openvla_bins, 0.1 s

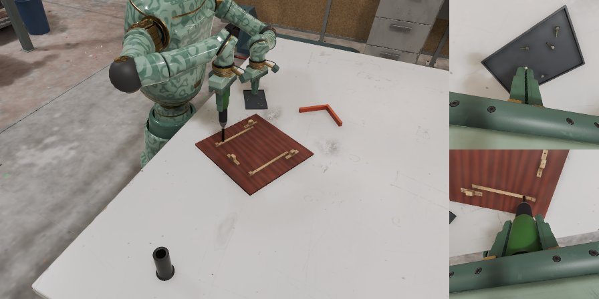R -6 -153 1067, -1 73 68, -44 61 -66, 36. L 134 -260 1404, 0 74 67, -68 49 -54, 2. Base. Camera 792, 0 -74 -68

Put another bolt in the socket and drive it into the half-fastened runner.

129 129 129 128 128 128 2 129 126 121 128 101 107 0 128 128 128
